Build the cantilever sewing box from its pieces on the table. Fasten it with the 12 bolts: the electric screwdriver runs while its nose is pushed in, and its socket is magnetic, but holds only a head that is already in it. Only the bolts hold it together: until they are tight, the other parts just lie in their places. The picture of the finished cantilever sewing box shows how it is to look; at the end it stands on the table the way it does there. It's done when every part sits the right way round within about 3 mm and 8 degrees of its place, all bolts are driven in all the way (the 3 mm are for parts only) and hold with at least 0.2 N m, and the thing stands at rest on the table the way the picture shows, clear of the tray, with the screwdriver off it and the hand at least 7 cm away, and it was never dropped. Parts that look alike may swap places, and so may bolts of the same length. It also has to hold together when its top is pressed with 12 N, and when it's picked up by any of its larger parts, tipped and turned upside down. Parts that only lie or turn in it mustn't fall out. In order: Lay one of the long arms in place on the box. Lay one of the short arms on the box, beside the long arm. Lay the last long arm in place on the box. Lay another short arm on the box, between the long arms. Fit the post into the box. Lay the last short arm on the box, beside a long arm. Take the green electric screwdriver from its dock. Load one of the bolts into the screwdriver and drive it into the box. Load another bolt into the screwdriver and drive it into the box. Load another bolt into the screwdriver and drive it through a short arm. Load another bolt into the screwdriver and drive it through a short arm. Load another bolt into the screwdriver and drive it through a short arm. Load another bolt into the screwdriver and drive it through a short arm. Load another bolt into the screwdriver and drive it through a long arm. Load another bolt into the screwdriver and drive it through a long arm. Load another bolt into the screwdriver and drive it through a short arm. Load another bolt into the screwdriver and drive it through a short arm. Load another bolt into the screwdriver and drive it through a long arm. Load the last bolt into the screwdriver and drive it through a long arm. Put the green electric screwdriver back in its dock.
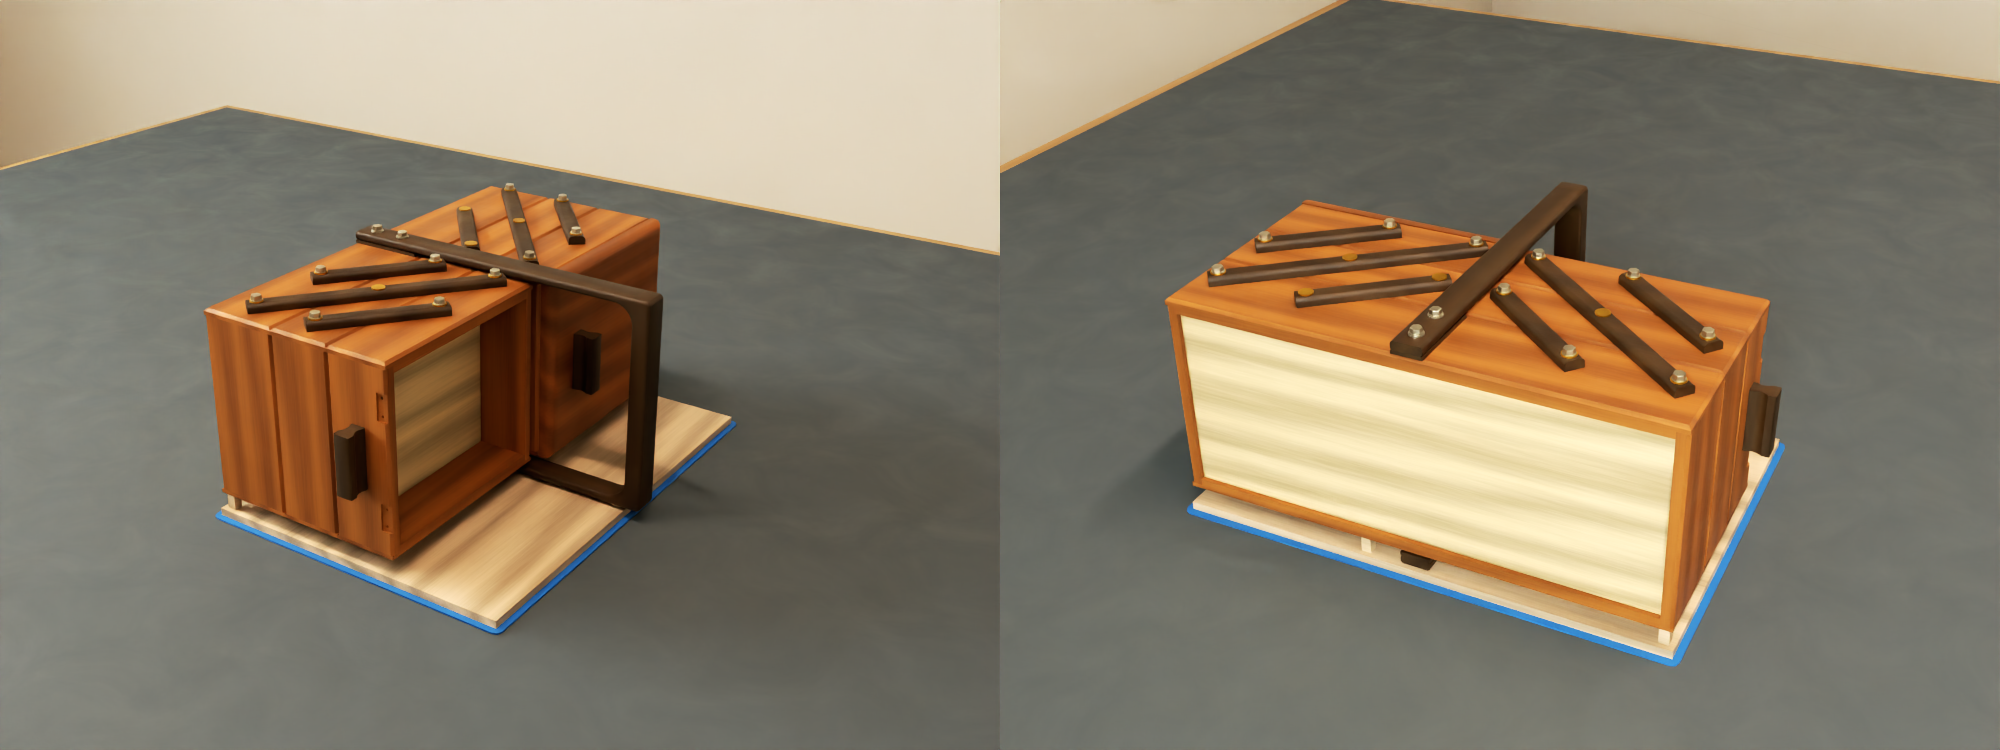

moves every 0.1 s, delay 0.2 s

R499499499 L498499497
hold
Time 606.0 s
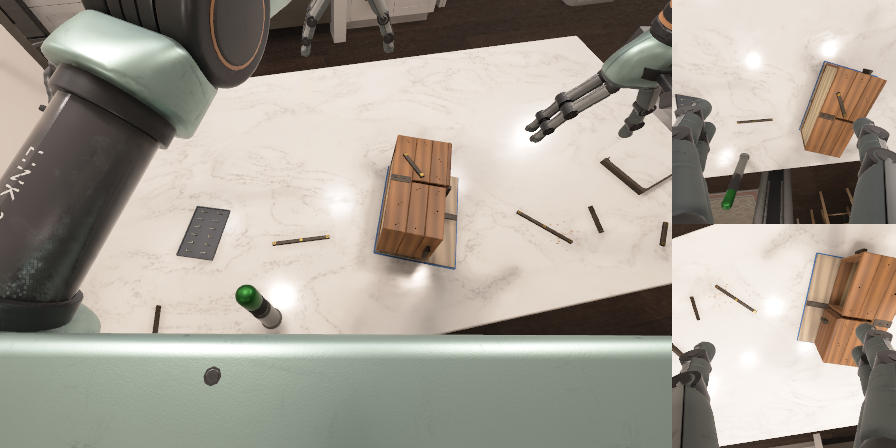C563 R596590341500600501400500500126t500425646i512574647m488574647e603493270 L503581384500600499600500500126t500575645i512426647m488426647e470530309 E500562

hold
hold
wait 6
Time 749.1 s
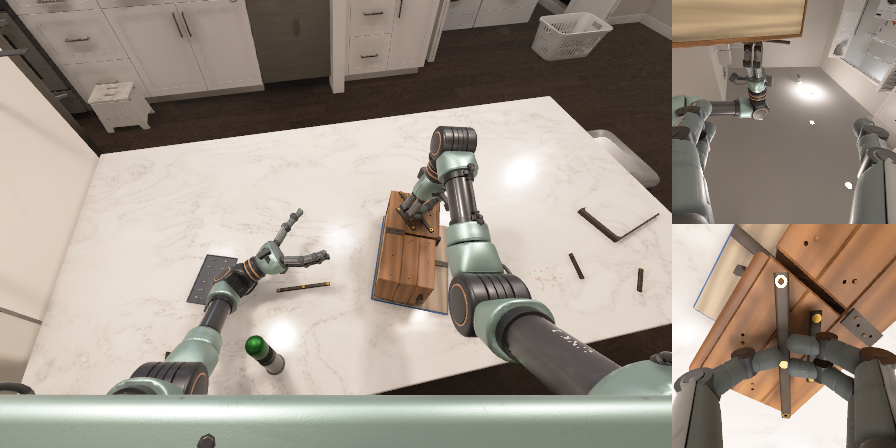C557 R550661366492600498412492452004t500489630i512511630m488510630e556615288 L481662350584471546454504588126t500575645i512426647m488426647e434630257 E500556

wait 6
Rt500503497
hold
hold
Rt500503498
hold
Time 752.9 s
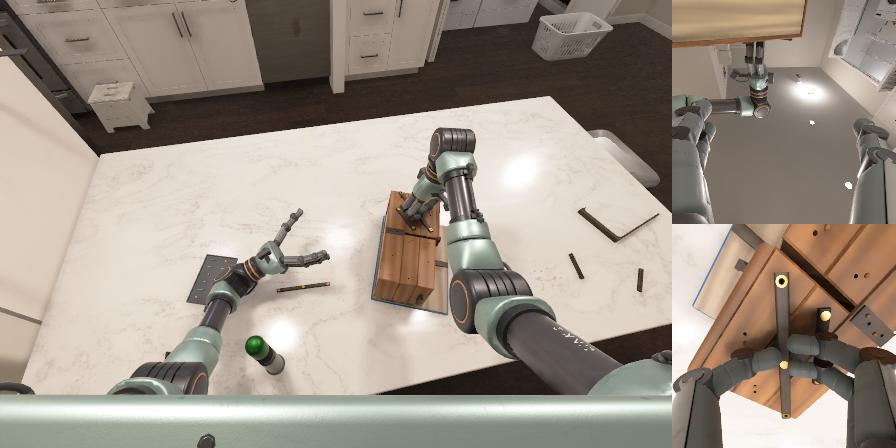C557 R551664367492600498412492452004t500489629i512511630m488510630e557614289 L481662350584471546454504588126t500575645i512426647m488426647e434630257 E500556

hold
R500501499
R500502499
R500499499
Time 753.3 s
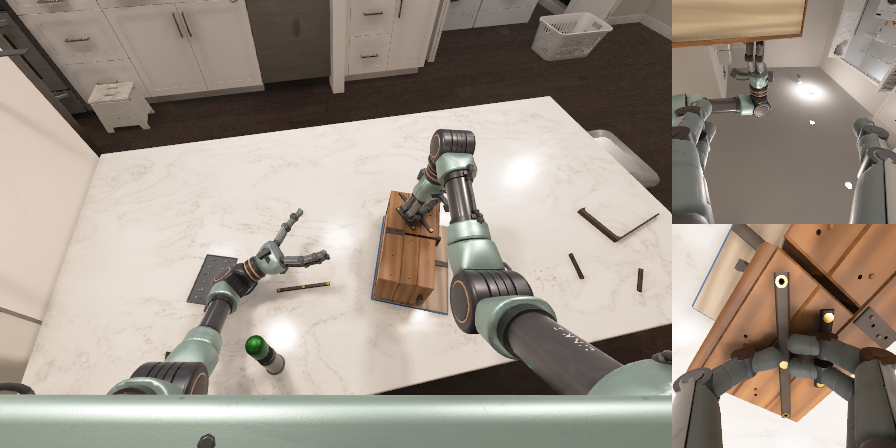C556 R551664368492600498412492452004t500489629i512511630m488510630e557614289 L481662350584471545454504588126t500575645i512426647m488426647e434630257 E500556

hold
hold
hold
hold
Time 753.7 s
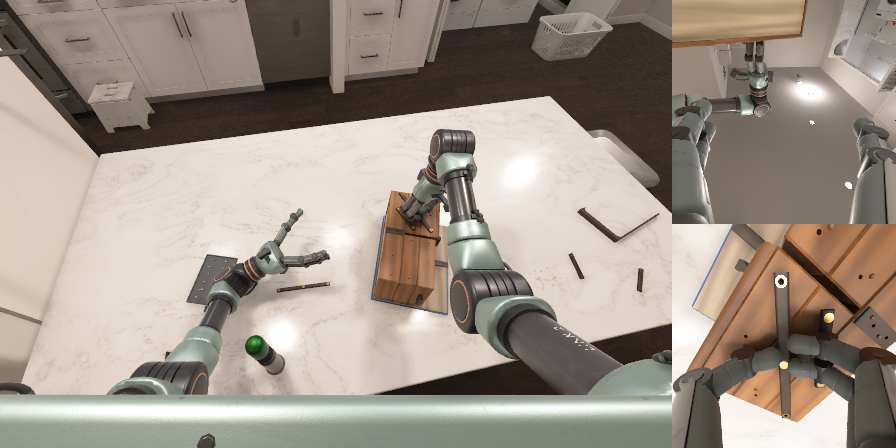C557 R551664367492600498412492452004t500489629i512511630m488510630e557614289 L481662350584471546454504588126t500575645i512426647m488426647e434630257 E500556

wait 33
R499500498
hold
R498501498
hold
hold
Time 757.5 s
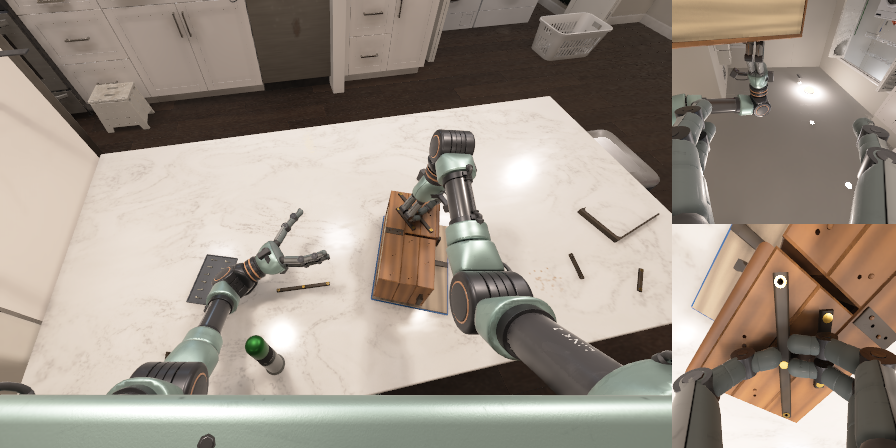C557 R551664367492600498412492452004t500489629i512511630m488510630e557614289 L481662350584471546454504588126t500575645i512426647m488426647e434630257 E500556

Rt500503499
R500501499
hold
R500500499
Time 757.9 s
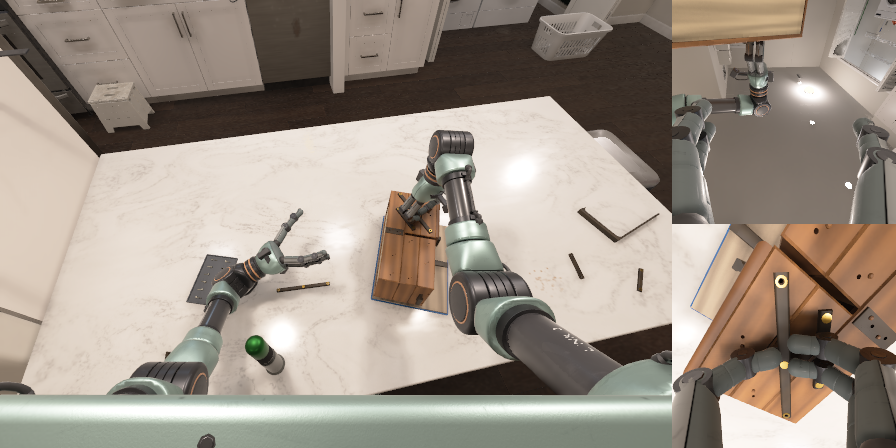C556 R551665367492600498412492452004t500489629i512511630m488510630e556614289 L481662350584471545454504588126t500575645i512426647m488426647e434630257 E500556

hold
hold
hold
hold
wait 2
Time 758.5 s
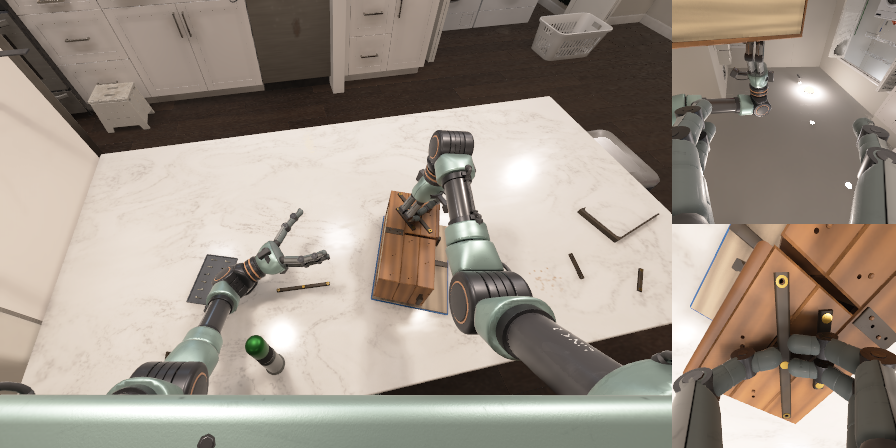C556 R551665367492600498412492452005t500489629i512511630m488510630e556614289 L481662350584471545454504588126t500575645i512426647m488426647e434630258 E500556

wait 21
Rt500502499
hold
hold
hold
hold
hold
hold
hold
Rm500497498
Rm500498499
Rt500501500i500499500m500499500
Rt500499500i500501500m500501500
Rt500498500i500502500m500502500
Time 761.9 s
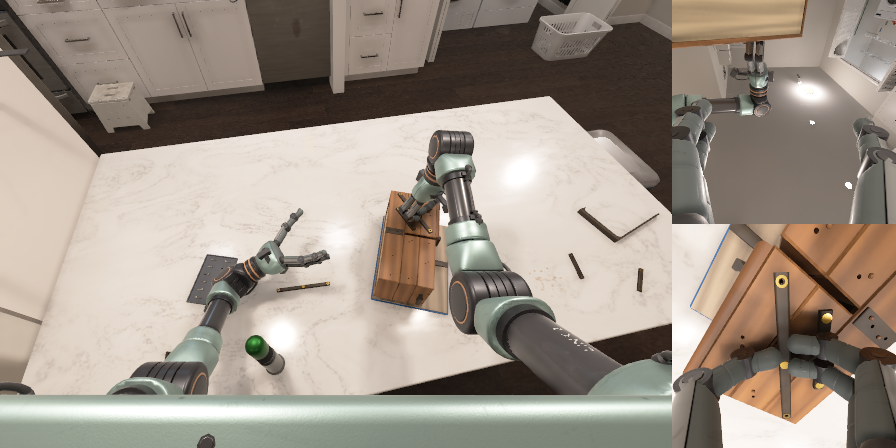C556 R551665367492600498412492452005t500489629i512511630m488510630e556614289 L481662350584471545454504588126t500575645i512426647m488426647e434630258 E500556

Rt500496500i500504500m500504500
hold
Rt500496501
hold
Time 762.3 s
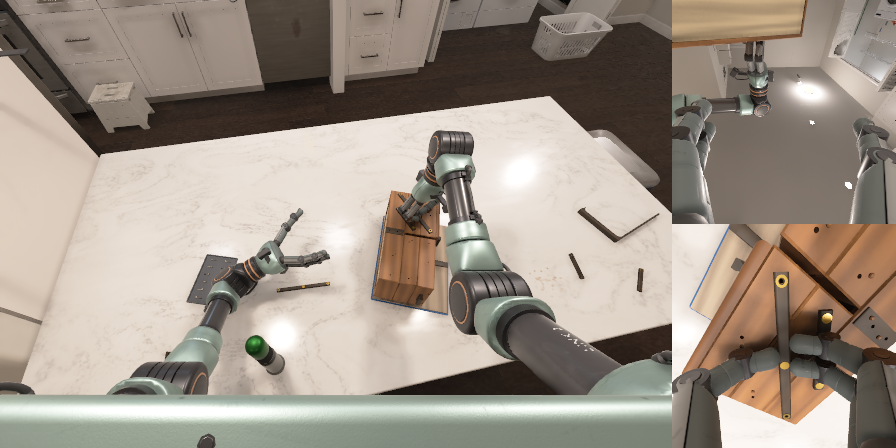C557 R551665367492600498412492452009t500487628i512513630m488513630e557614289 L481662350584471546454504588126t500575645i512426647m488426647e434630257 E500556

hold
Rt500498501
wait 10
Rt500498502
hold
hold
Rt500499501
Rt500499501
hold
hold
hold
Rt500499501
hold
hold
hold
hold
Rm500501500
Rt500498501i500501500
R500499498
R500498498t500497501i500501500m500501500
R500497499t500498501
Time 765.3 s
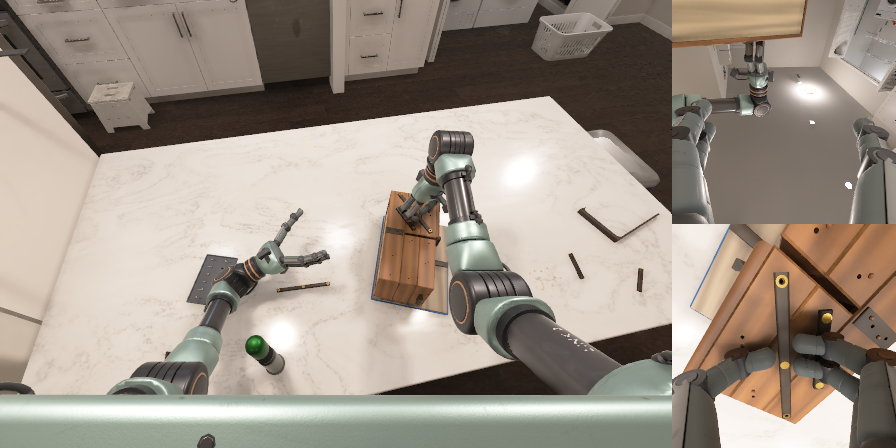C556 R551665367492600498412493452014t500484629i512515631m488515631e557614289 L481662350584471545454504588126t500575645i512426647m488426647e434630258 E500556

R500493500t500496501i500502500m500502500
R500489500t500499500i500501500m500501500
R500487499t500498500i500502500m500503500
R500485499t500501499i500501500m500501500
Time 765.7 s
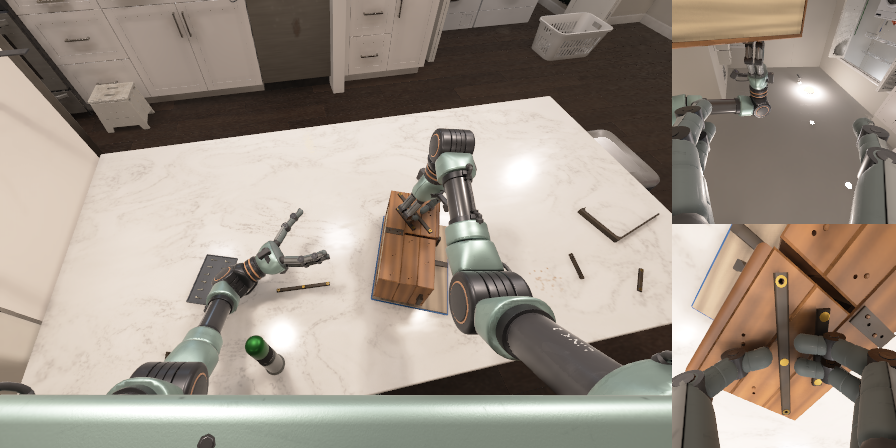C557 R551663367492600498412492452019t500481630i512517631m488516631e556614289 L481662350584471546454504588126t500575645i512426647m488426647e434630257 E500556

R500484499t500499500i500502500m500502500
R500485499t500499500
R500487499
R500490499
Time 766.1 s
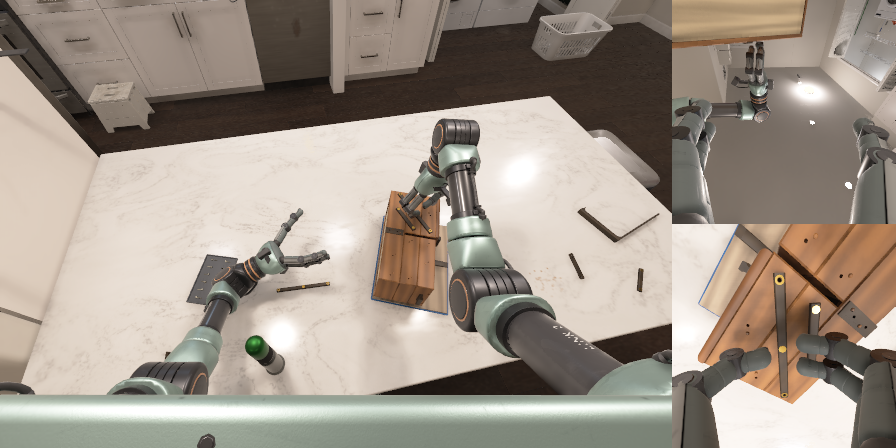C557 R551657367492600498412492452021t500480630i512518631m488518631e556613290 L481662350584471545454504588126t500575645i512426647m488426647e434630257 E500556

R500495499
hold
hold
hold
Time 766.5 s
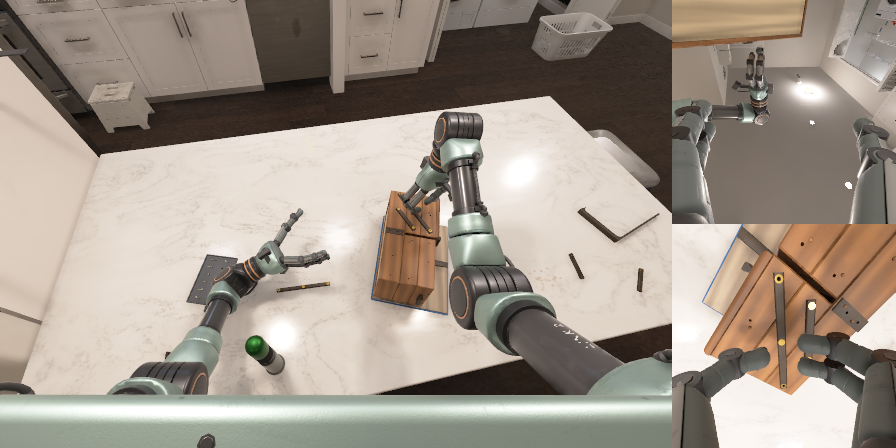C557 R551654367492600498412492452022t500480630i512519631m488519631e556613290 L481662350584471545454504588126t500575645i512426647m488426647e434630257 E500556

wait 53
L499499498t500497500i500503500m500503500
L491501492502503505500t500495500i500505500m500505500
L481503485505506512500t500492500i500508500m500508500
L472503479508509517500t500497501i500502501m500502501
L468503474510511520500t500488503i500509502m500509502
R500498499 L465505471510512522500t500478503i500517503m500517503
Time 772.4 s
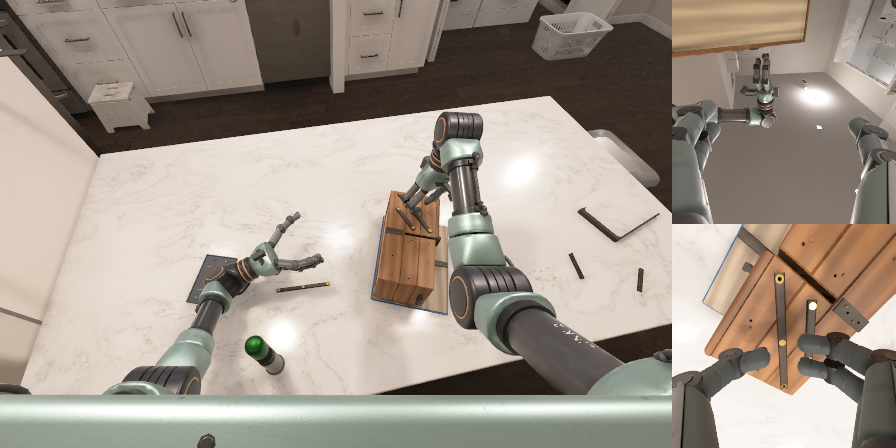C557 R551654367492600498412492452022t500480630i512519631m488519631e556613290 L478663348587475542456500590124t500571646i512430647m488430647e430630255 E500556

L464506468510513523500t500472503i500522503m500522503
L462505467511514524500t500474500i500520502m500520502
L461504467511514524500t500481497i500516499m500516499
L461503468510514525500t500488496i500511498m500511498
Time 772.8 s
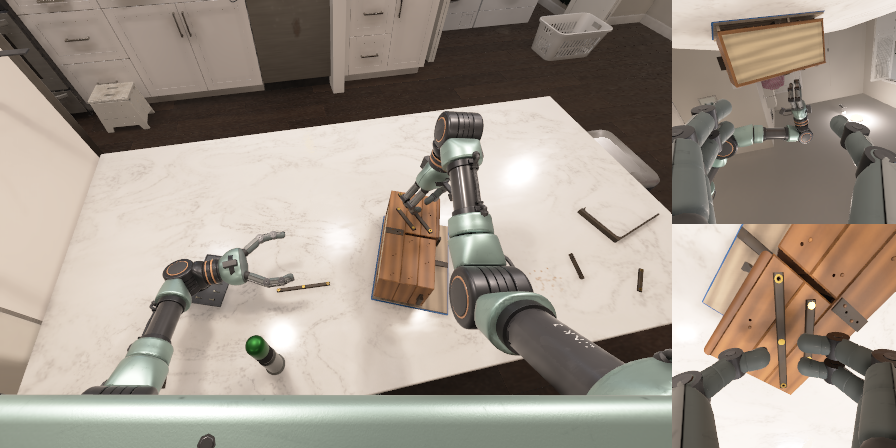C557 R551654367492600498412492452022t500480630i512519631m488519631e557613290 L461666334597503523479473594085t500549649i512447650m488447650e416629248 E500556

L464503470510514525500t500489495i500511496m500511496
L467503471511514525500t500485494i500516495m500516495
L469503471510513524500t500485494i500517495m500517495
L469502471510513525500t500490495i500511496m500511496
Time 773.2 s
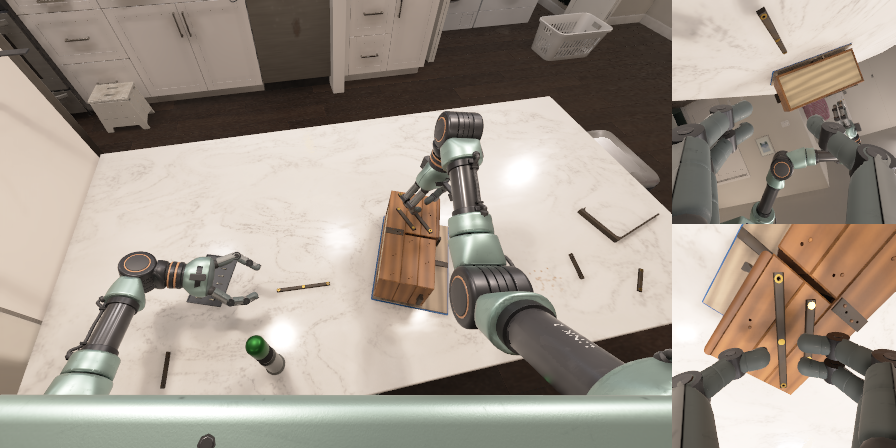C556 R551654367492600498412492452022t500480630i512519631m488519631e557613291 L444669321592538506512457589048t500529646i512464648m488464648e400623239 E500556

L470501471510513525500i500505497m500505497
L470502471509513525500t500500498i500501498m500501498
L469504471508514525500t500501498i500500498m500500498
L468506470507515525500t500501498i500500498m500500498
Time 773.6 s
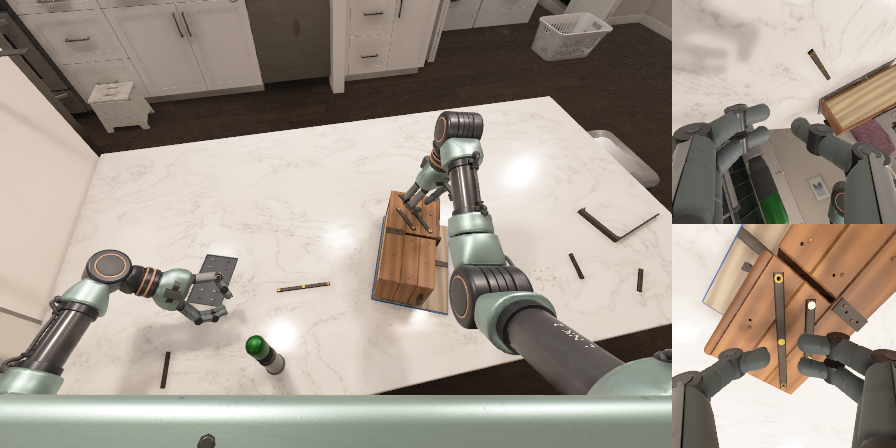C556 R551654367492600498412492452022t500480630i512519631m488519631e557613291 L430670309572569498546455577018t500515639i512480643m488480643e386613229 E500556

L468506469506515524500t500500498i500500498m500500498
L466506468506516524500t500500498
L465506468505517524500t500498497i500502498m500502498
L466507469504519523500t500498497i500502498m500502498
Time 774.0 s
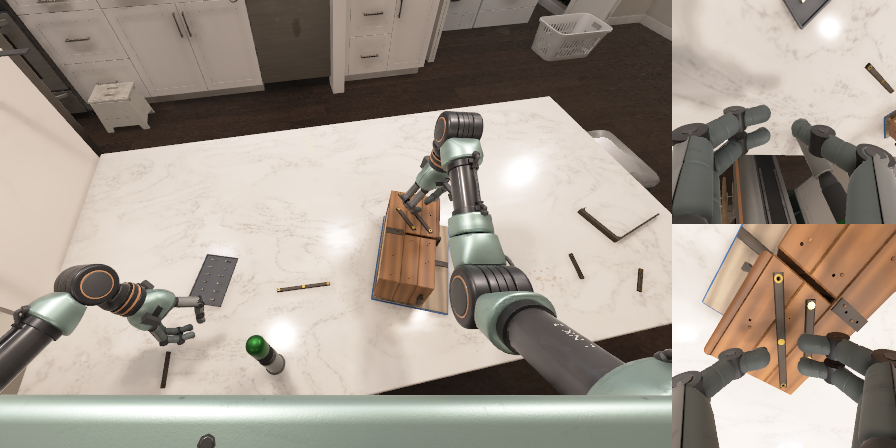C556 R551654367492600498412492452022t500480630i512519631m488519631e557613291 L416673296541591494575470559018t500515637i512480640m488480640e374598222 E500556

L468509471504521521500t500495496i500509491m500509491
L472515474504520518500t500491487i500513483m500513483
L477521479504518515500t500492483
L488524486502512509500t500496489i500504493m500504493
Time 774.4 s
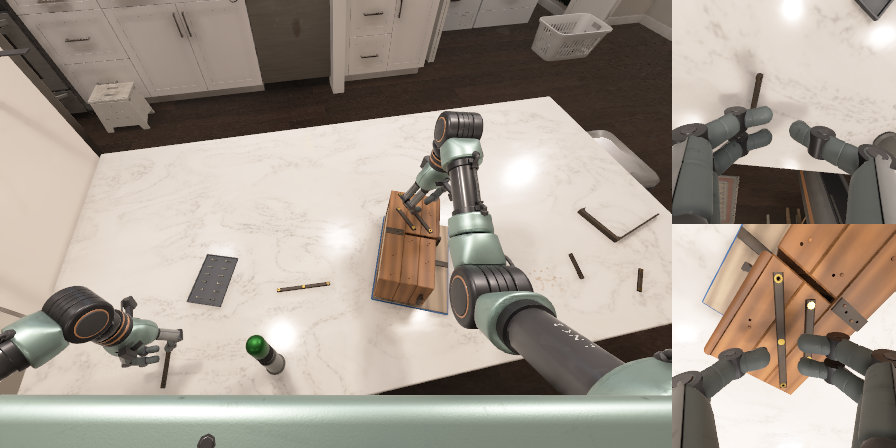C556 R551654368492600498412492452022t500480630i512519631m488519631e557613291 L402676285510599494593493537014t500513634i512482638m488482638e365581221 E500556

R501499498 L498524491500506504500t500509507i500493506m500493506
L503521495t500515510i500488507m500488507
L503517498t500514508i500488506m500488506
L502510499i500493502m500493502
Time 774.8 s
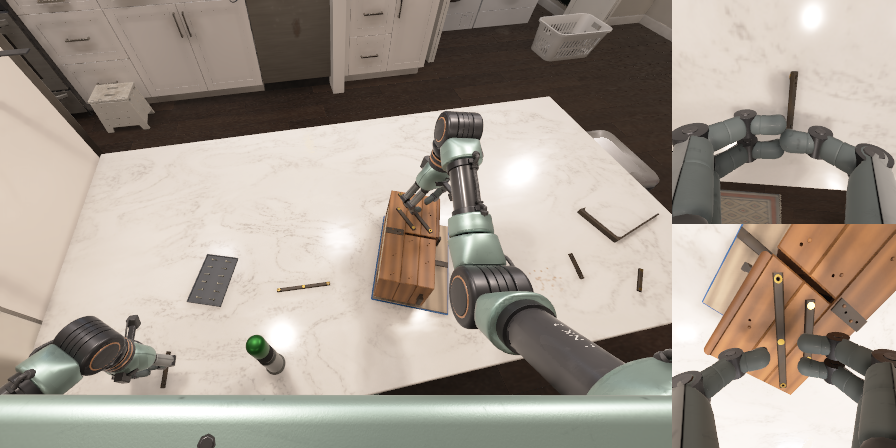C556 R551654368492600498412492452022t500480630i512519631m488519631e557613291 L395687277492600498599508515000t500507621i512492625m488492625e374592210 E500556

hold
hold
hold
hold
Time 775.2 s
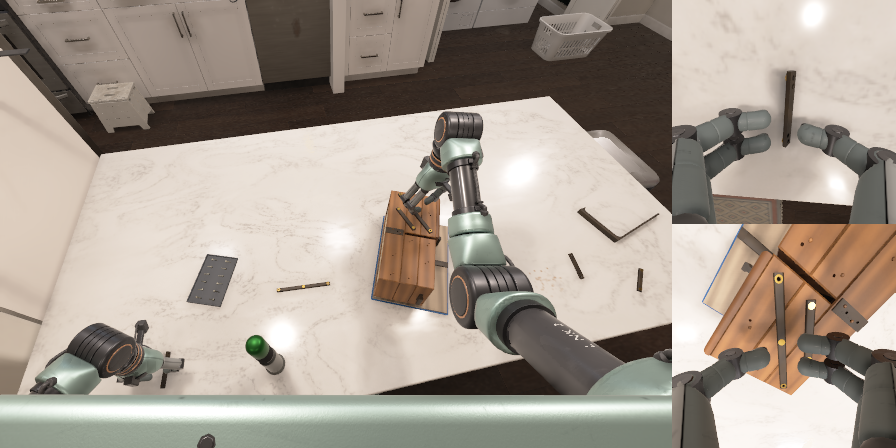C556 R551654367492600498412492452022t500480630i512519631m488519631e557613291 L395693277491600498599509515022t500520629i512481630m488481630e380599206 E500556

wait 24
L501500500
L502501502t500499500
L502501503
L502502503
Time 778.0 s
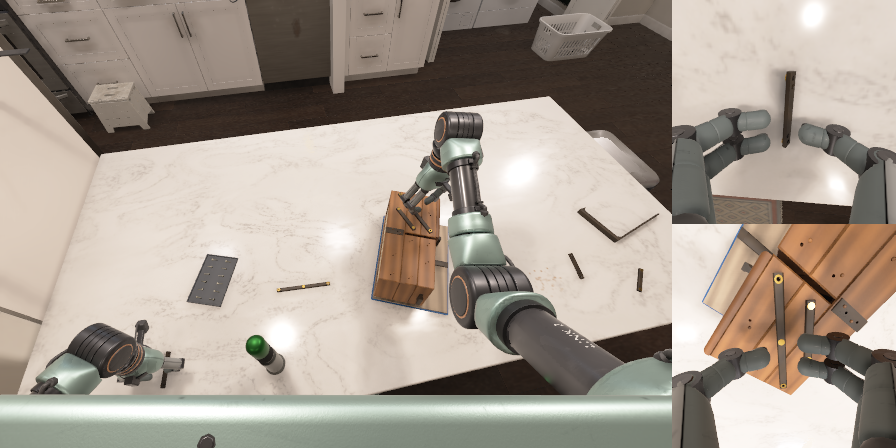C556 R551654368492600498412492452022t500480630i512519631m488519631e557613291 L395693277491600498599509515023t500521629i512481630m488481630e381599206 E500556

L502503502
L501504500
L501504499
L501504500
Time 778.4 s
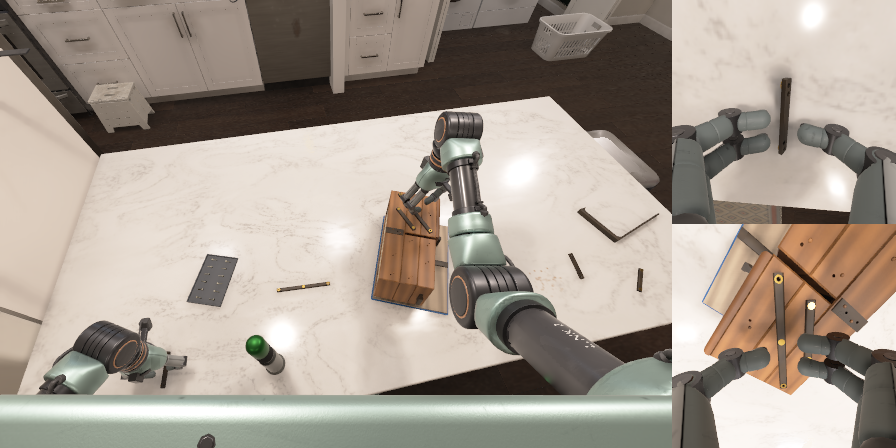C556 R551654367492600498412492452022t500480630i512519631m488519631e557613291 L396694278491600498599509515022t500520629i512481630m488481630e383602206 E500556

L501504500
L501505498
L500505498
L500504499
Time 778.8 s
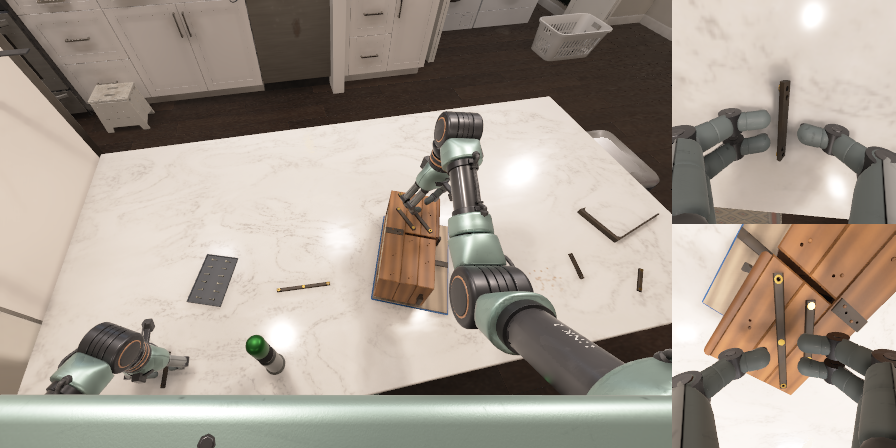C556 R551654367492600498412492452022t500480630i512519631m488519631e557613291 L396697278491600498599509515022t500520629i512481630m488481630e386605206 E500556

L500503500
L500503499
L501502499
L500499499t500501501
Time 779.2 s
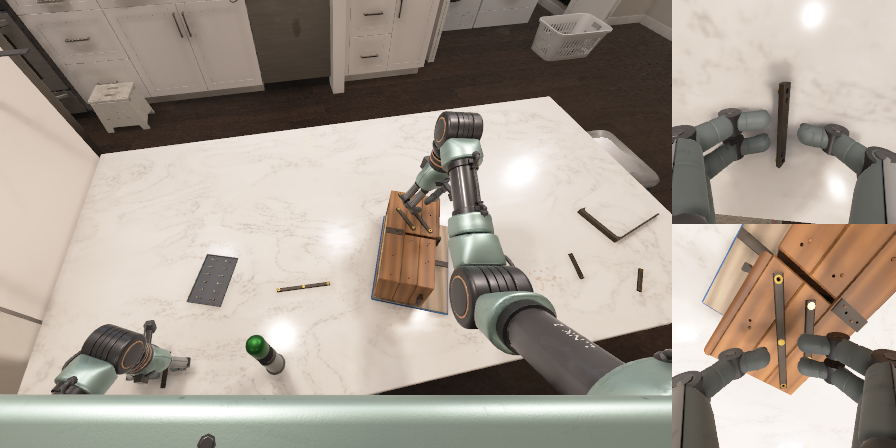C556 R551654368492600498412492452022t500480630i512519631m488519631e557613291 L396699278492600498599509515022t500520629i512481630m488481630e388606206 E500556

hold
hold
hold
Lt500501501
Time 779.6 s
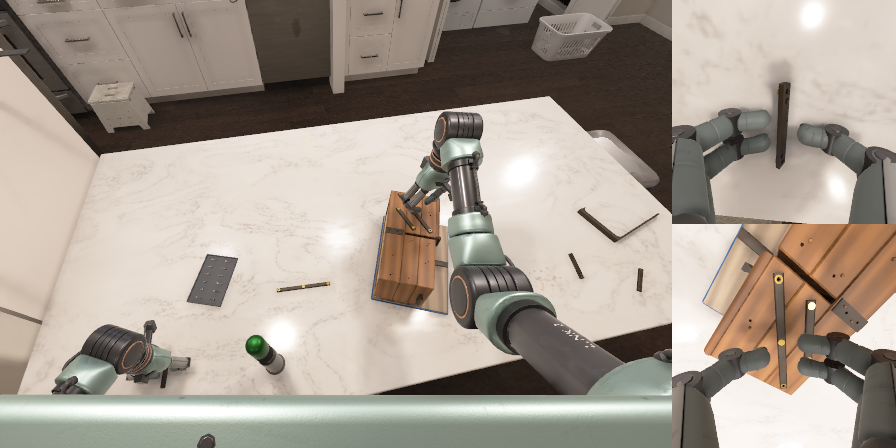C556 R551654368492600498412492452022t500480630i512519631m488519631e557613291 L396699278492600498599509515022t500520629i512481630m488481630e388606206 E500556

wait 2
L501499499
L502499499
L503498499t500501501
L504499500
L504499500
L504499500
